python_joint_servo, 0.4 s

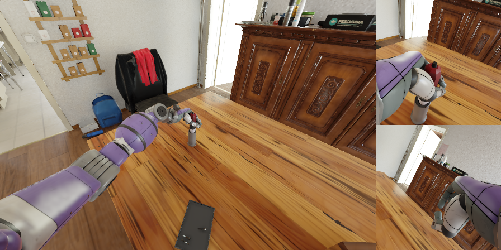R joints 29 60 12 121 49 -52 26, 539 -350 303, 51 12 -85, 86 0 52, 1, tips 18 35 107, 18 59 108, 6 43 74, -10 40 66. L joints 71 26 -26 57 71 -44 18, 709 176 133, 16 -73 -67, -98 -18 -4, 0, tips 16 -39 123, 24 -50 124, 6 -44 122, -10 -44 55. Torso joints 432. Base. Head 20 38. Camera 167 30 567, 74 27 -62, 34 -94 0
right.servo_j([0.509, 1.053, 0.216, 2.111, 0.856, -0.911, 0.462])
right.gripper.move(0.001)
right.move_thumb(0.018, 0.035, 0.107)
right.move_index(0.018, 0.059, 0.108)
right.move_middle(0.006, 0.043, 0.074)
right.move_ring(-0.010, 0.040, 0.066)
left.servo_j([1.233, 0.453, -0.453, 0.998, 1.242, -0.773, 0.307])
left.gripper.move(0.000)
left.move_thumb(0.016, -0.039, 0.123)
left.move_index(0.024, -0.050, 0.124)
left.move_middle(0.006, -0.044, 0.122)
left.move_ring(-0.010, -0.044, 0.055)
torso.move(0.432)
base.move(0.000, 0.000, 0.000)
head.move(0.351, 0.663)

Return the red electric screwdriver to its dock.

right.servo_j([0.508, 1.053, 0.217, 2.111, 0.857, -0.911, 0.462])
right.gripper.move(0.002)
right.move_thumb(0.018, 0.035, 0.106)
right.move_index(0.019, 0.060, 0.108)
left.servo_j([1.232, 0.454, -0.455, 1.001, 1.238, -0.775, 0.315])
left.gripper.move(0.010)
left.move_thumb(0.016, -0.028, 0.124)
left.move_index(0.024, -0.062, 0.125)
left.move_middle(0.006, -0.060, 0.123)
left.move_ring(-0.010, -0.041, 0.059)
